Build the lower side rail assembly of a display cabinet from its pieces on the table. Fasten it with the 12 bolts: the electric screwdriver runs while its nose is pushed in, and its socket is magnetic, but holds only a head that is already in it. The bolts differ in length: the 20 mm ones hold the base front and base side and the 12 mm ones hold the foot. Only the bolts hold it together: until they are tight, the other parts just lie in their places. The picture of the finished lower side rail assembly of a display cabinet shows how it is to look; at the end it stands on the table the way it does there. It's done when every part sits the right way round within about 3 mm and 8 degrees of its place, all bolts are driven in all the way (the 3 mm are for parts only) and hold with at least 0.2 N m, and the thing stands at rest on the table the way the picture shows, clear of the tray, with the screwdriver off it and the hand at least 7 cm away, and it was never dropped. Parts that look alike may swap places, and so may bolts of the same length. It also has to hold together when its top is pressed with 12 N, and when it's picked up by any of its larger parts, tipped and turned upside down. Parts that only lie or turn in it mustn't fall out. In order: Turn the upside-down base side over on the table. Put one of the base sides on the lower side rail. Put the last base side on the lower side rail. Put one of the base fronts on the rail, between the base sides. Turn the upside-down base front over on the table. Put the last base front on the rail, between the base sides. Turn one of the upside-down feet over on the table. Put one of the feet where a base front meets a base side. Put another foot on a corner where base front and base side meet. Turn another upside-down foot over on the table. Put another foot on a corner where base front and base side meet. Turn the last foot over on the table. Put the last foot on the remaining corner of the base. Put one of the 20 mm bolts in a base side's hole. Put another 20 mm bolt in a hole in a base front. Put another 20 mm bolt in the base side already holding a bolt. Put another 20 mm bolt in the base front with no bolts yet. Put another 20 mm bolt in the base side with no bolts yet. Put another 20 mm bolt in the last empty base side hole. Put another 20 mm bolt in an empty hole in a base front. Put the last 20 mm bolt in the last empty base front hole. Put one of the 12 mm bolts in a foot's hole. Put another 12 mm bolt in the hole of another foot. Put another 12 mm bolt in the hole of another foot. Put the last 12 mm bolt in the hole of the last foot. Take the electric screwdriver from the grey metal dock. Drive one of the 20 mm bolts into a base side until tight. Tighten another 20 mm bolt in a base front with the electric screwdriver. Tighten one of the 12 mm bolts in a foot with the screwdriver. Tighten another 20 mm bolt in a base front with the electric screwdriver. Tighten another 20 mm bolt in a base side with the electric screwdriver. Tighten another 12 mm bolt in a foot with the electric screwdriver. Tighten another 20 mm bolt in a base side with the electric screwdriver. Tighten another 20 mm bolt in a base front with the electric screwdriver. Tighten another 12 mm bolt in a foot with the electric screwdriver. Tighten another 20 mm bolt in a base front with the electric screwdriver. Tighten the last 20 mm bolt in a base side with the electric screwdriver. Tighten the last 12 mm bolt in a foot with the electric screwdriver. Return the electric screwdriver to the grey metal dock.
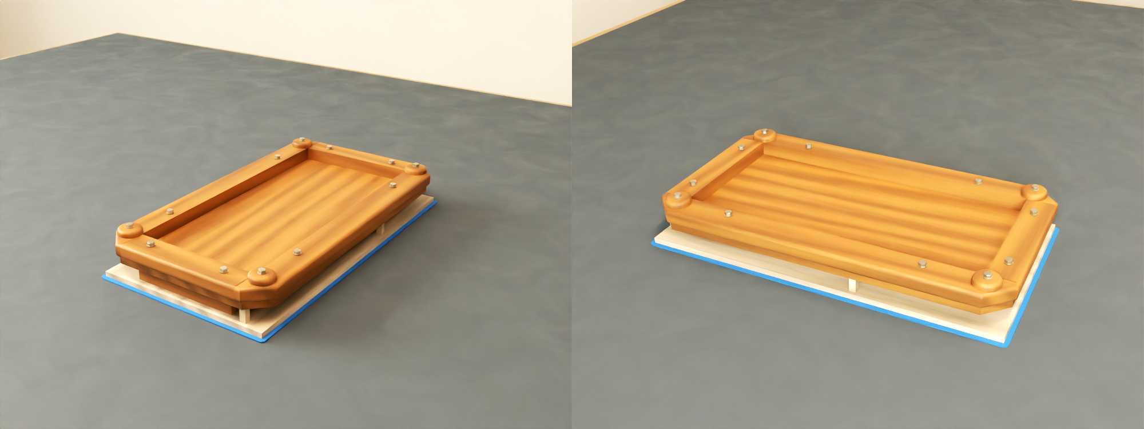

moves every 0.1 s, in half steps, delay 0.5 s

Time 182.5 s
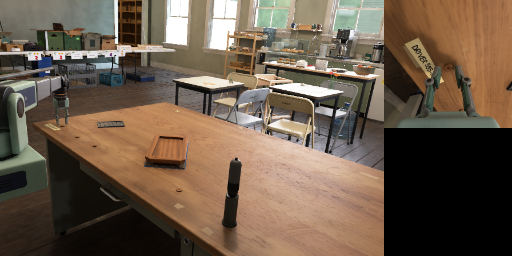C518 R332640671500600500587500549032e336581646

hold
hold
hold
hold
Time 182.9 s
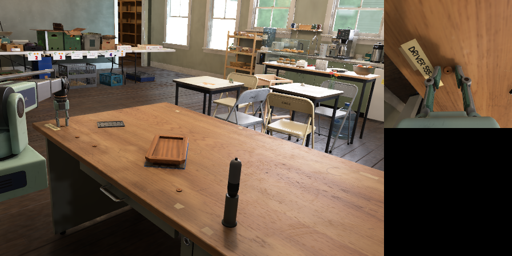C518 R332642671500600500587500549032e336583646

hold
R500502500500500500495
hold
hold
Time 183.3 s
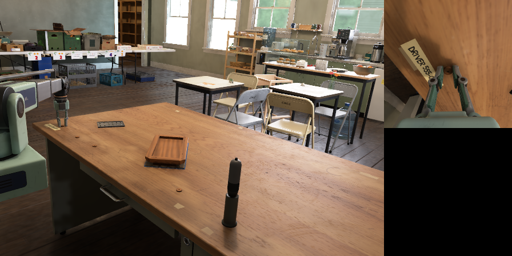C518 R333642671499600500587501549021e336583646

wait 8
R500500500
R500496500
R500490500
R503480500
R515476496
R534476490
R562476482
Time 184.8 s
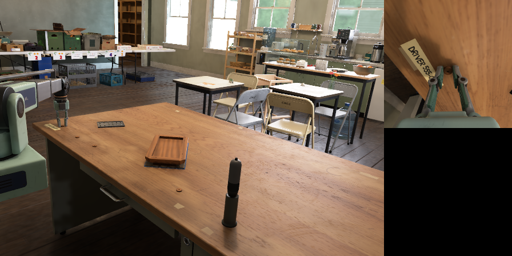C518 R333642671499600500587501549021e336583646

R590476473
R611476468
R624478463
R628482461
